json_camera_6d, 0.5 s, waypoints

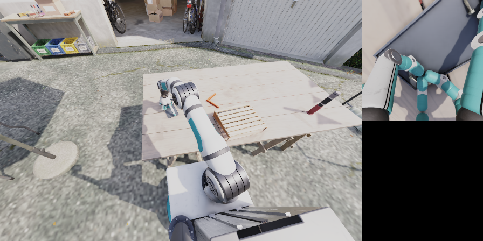R -126 -109 1070, 1 59 81, -93 31 -21, 6, tips 0 -10 130, 109 -36 132, 7 9 131, -7 9 131, -107 -35 134. Base. Head -11 55. Camera 1573, 0 -58 -82
{"arm": {"position": [-0.126, -0.109, 1.070], "rotation": [0.373, 0.746, -0.553, -0.928, 0.307, -0.212], "gripper": 0.006, "thumb": [0.000, -0.010, 0.130], "index": [0.109, -0.036, 0.132], "middle": [0.007, 0.009, 0.131], "ring": [-0.007, 0.009, 0.131], "little": [-0.107, -0.035, 0.134]}, "base": [0.000, 0.000, 0.000], "head": [-0.185, 0.954]}

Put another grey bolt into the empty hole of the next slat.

{"arm": {"position": [-0.125, -0.120, 1.049], "rotation": [0.372, 0.747, -0.550, -0.928, 0.320, -0.193], "gripper": 0.004, "thumb": [0.000, -0.010, 0.130], "index": [0.100, -0.033, 0.139], "middle": [0.005, 0.008, 0.130], "ring": [-0.006, 0.009, 0.130], "little": [-0.100, -0.032, 0.139]}, "base": [0.000, 0.000, 0.000], "head": [-0.186, 0.954]}
